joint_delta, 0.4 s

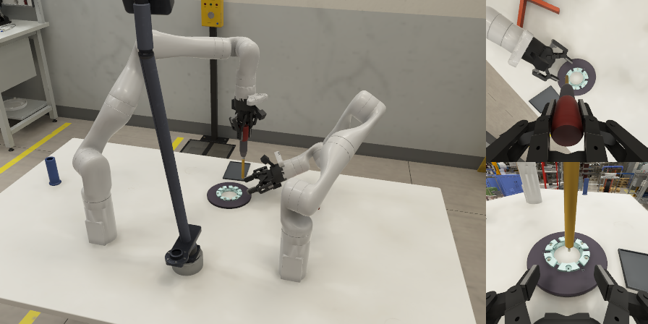R joints -24 71 -31 96 -36 57 144, 443 -98 48, -32 86 -39, 94 35 0, 80. L joints 36 37 -24 62 15 83 65, 435 -75 279, 1 1 -100, -85 53 0, 34. Camera -1001 -411 991, 85 20 -49, 24 -97 2

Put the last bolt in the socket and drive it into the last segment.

R525490520518491448508500 L471504468576524429621490
